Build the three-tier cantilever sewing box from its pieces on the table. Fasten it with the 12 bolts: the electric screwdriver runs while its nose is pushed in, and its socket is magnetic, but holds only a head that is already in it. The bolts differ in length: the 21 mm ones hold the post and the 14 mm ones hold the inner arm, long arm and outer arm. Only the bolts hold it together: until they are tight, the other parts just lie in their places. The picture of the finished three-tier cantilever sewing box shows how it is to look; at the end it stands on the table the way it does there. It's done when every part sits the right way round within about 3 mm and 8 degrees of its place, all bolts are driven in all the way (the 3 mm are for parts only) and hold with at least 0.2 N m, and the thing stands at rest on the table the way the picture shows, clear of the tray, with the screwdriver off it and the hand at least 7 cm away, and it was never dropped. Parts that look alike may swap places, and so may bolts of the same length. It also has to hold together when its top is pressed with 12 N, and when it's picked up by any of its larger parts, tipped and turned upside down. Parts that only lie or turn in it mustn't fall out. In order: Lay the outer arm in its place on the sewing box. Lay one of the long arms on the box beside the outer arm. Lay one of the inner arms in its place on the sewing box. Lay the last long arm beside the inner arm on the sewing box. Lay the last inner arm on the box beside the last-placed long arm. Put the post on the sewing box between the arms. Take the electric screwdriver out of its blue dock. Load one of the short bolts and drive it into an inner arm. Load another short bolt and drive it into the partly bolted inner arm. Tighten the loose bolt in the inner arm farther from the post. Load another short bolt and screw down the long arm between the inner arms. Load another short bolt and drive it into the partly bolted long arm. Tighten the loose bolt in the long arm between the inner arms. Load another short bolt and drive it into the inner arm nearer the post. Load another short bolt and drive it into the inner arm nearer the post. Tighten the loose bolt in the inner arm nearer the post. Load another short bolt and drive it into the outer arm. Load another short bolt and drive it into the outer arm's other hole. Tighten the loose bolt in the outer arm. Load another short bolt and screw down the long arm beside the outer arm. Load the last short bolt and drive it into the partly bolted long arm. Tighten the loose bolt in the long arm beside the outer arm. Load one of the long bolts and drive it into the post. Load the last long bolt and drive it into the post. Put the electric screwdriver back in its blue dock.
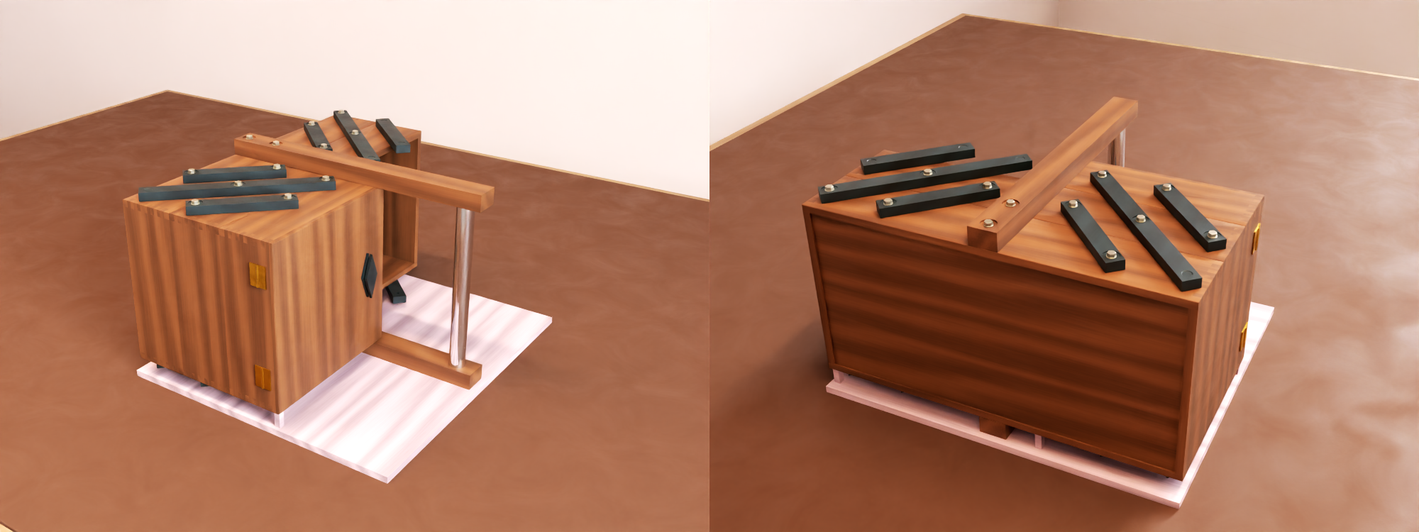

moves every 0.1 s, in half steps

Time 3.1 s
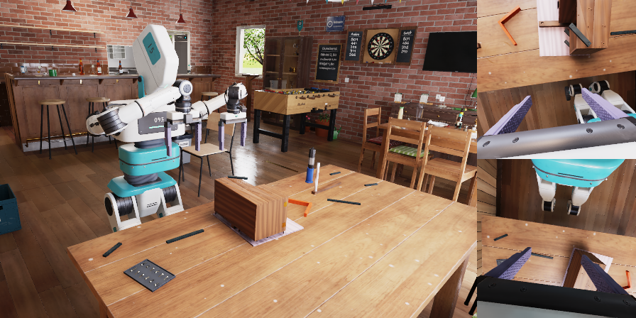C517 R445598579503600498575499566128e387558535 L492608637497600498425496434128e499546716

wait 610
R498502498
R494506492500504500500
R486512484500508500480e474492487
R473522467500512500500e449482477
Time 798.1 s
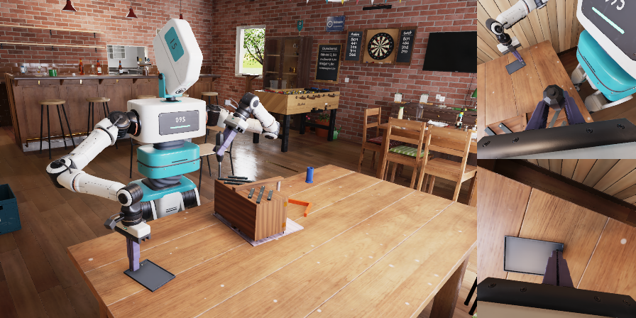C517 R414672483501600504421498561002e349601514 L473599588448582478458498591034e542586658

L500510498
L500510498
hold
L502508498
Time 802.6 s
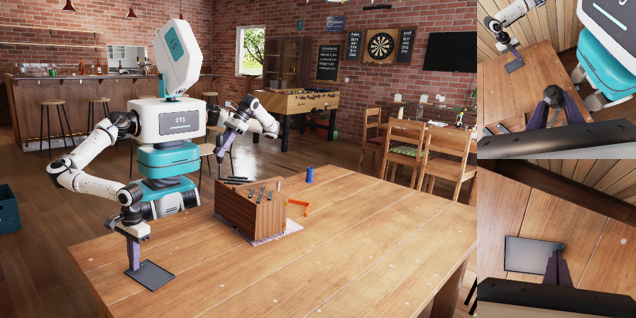C517 R414672483501600504421498561002e349601513 L473600589448582478458497591034e542583660

hold
hold
hold
hold
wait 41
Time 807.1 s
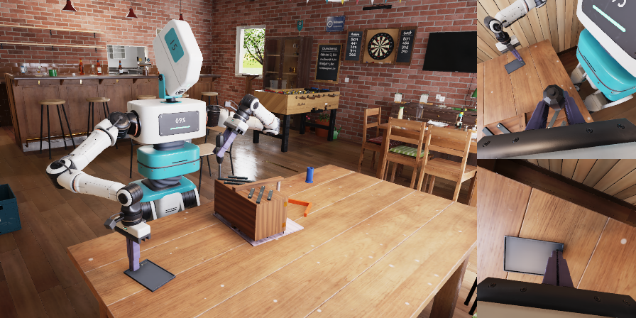C517 R414672483501600504421498561002e349601513 L473600589448582478458497591034e543582661

hold
hold
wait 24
R504508500
R502506500
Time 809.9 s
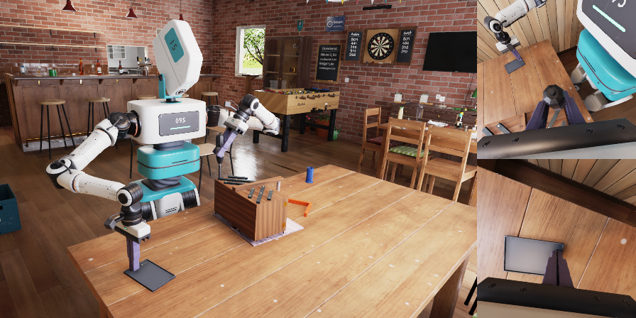C517 R414672483501600504421498561002e349601513 L473600589448582478458497591034e543582661

R502504500
R502502498
R504500498
R506500496
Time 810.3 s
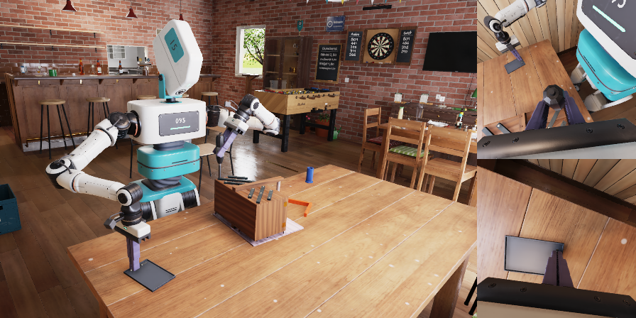C517 R415672483501600504420499561002e349601513 L473600589448582478458497591034e543582661

R506500494
R504500496500500500514
R502500498500500500506
R502502498
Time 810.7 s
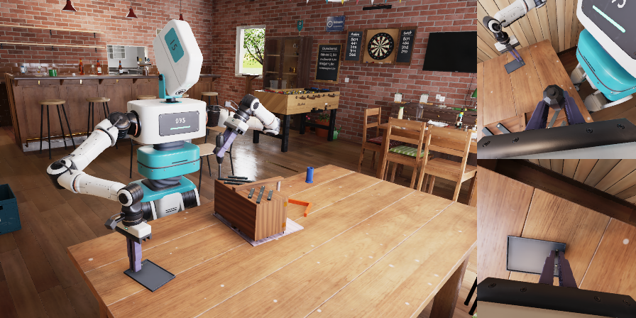C517 R416672482501600504421499561016e349601513 L473600589448582478458497591034e543582661

hold
hold
hold
hold
R500504500
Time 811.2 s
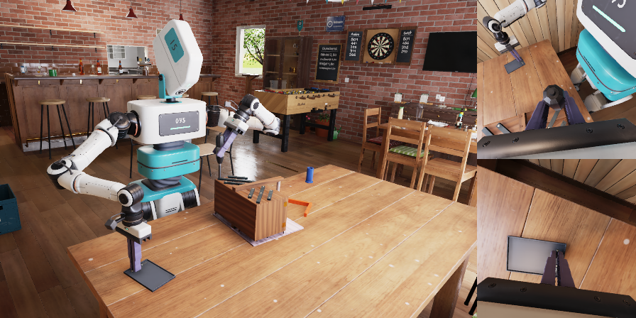C517 R416672482502600504421499561005e350602513 L473600588448582478458497591034e543582661

R500506500
R500506500
R500506498500500500495
hold
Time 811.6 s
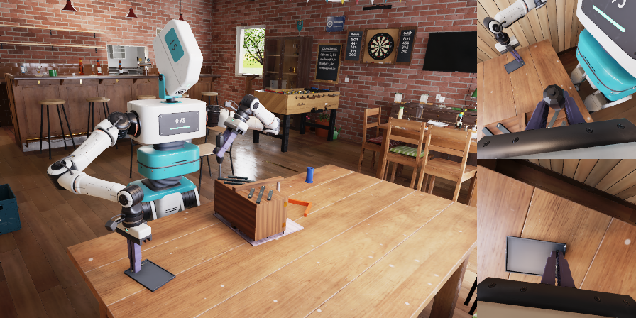C517 R416673482501600504421499561005e350602513 L473600589448582478458497591034e543582661

R500504500
R500504500
hold
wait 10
Re500510506
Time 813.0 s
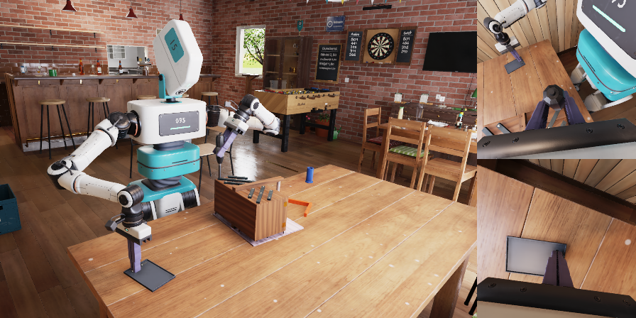C517 R416673482502600503421499561002e350602513 L473600589448582478458497591034e543582661

hold
hold
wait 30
R500498500
R500490500
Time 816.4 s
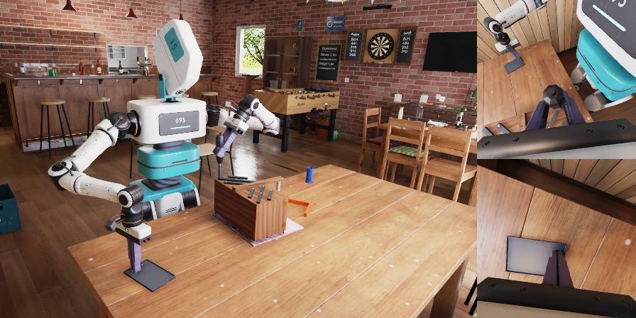C517 R416673482501600504421499561002e350603514 L473600589448582478458497591034e543582662

R504474502500496498500
R508460504500492496500
R516454512502484490500
R527452521502476484500
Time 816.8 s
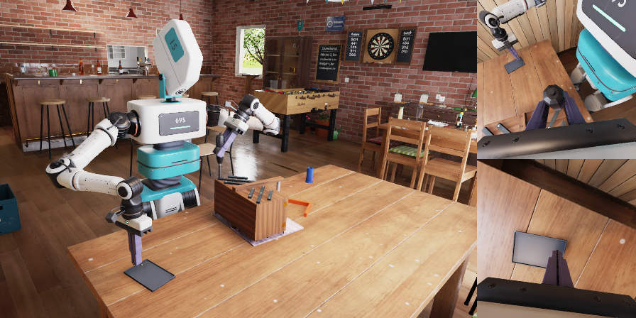C517 R417666483505600504417502555002e348600513 L473600589448582478458497591034e543582661

R543460529503466478500
R553468535503456474500
R557472538501452470500
R557474540497452468500
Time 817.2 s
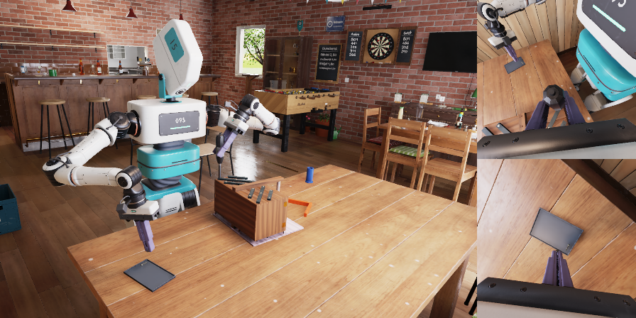C517 R428658490522597509406518528002e346599514 L473600588448582478458497591034e543582661

R557472540495454468500
R555470537493454468500
R557470538491454466500
R559472540489456466500
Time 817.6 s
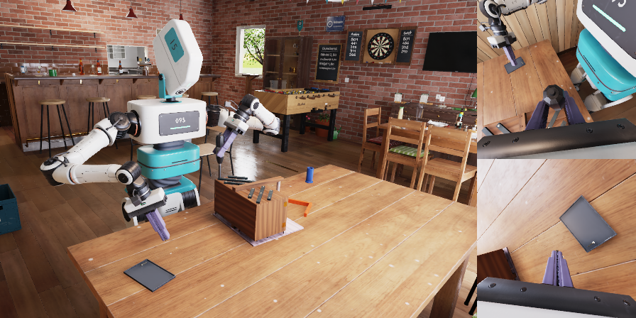C517 R440652498541590515410542492002e343600515 L473600589448582478458497591034e543582661

R557472542485458464500
R557472542483458464500
R555470541481460463500 L500506498
R555470539479462463500 L500502498
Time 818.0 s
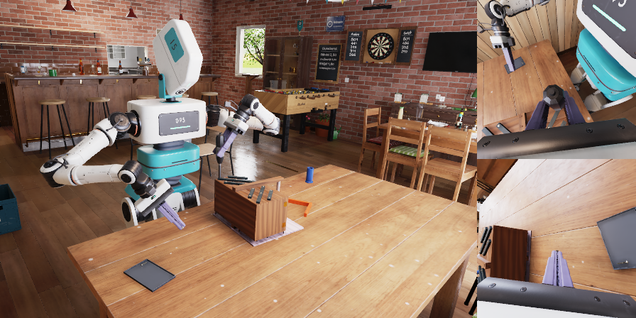C517 R453646507558579519431560460002e342602517 L473600588448582478458497591034e543582661

R553468537475464461500 L500494498
R555466535473466461500 L500484498
R555466535473468461500 L500470498
R553466537471470461500 L500450500
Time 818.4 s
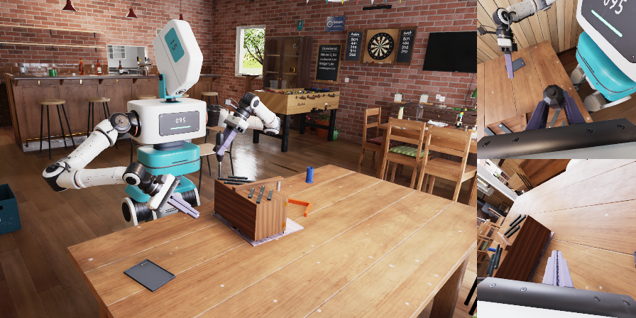C517 R466638514573564523464565433002e343607519 L473597588448582478458497591034e543580660

R551468535469472461500 L498440498
R553466535467474459500 L500434494
R553464535467476459500 L506438482500496500500
R551464537465480459500 L515448468500490500500
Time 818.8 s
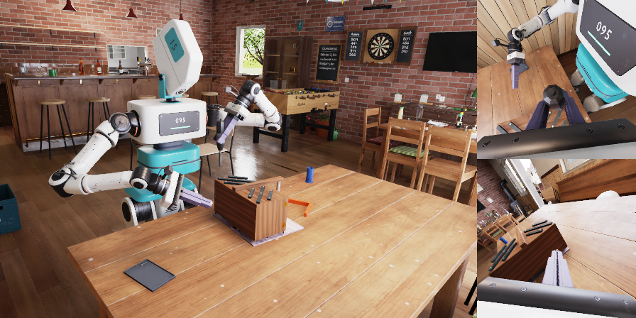C517 R478630522585546525497552415002e346614522 L474584586448583478457497590034e543573654

R551464537463482459500 L527466447500484500500
R551464537463484459500 L538482425500478500500
R551466535463488459500 L540492411500474500500
R549468535465490461500 L541498405500472498500
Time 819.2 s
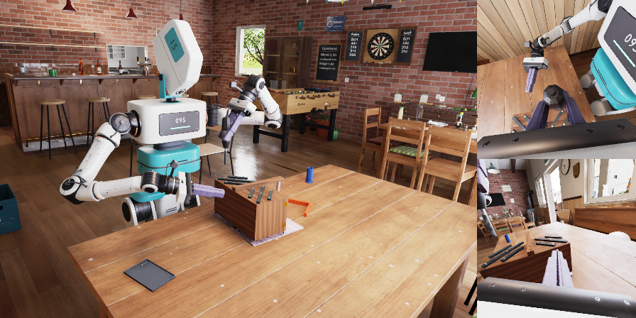C517 R490622530593525526520523405002e353623526 L481579571452583471444496583034e542569645

R549476533471494469500 L543500403500472498500
R549482527477496475500 L547498403498470500500
R545490521484498484500 L546500407498470500500
R538498515 L542498413496472500500
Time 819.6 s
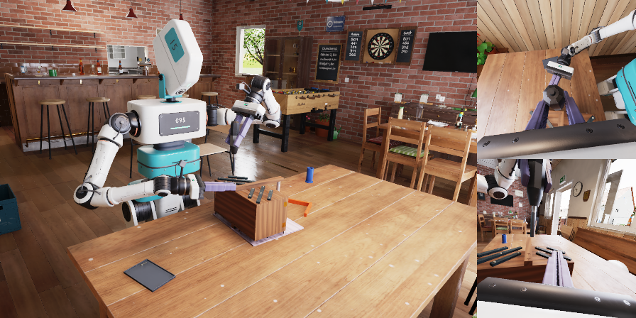C517 R501617536596511526526502403002e362630531 L490579549459583462428496569034e539566635

R526500509498500498500 L534502429496476500500
R516502504 L527506445496482500500
R508500502 L517506466498490500500
L508506484500494500500
